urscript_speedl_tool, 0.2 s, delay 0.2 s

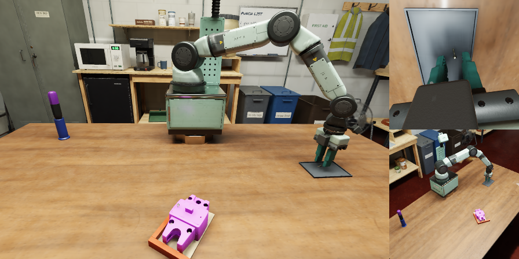R 505 398 625, 0 100 0, -27 0 96, 26. Camera 1187, 1 41 91, 100 -3 0

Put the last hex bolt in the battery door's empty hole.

speedl(in_tool([-0.018, 0.003, 0.012, 0.00, 0.00, 0.00]), a=5)
rq_move(224)
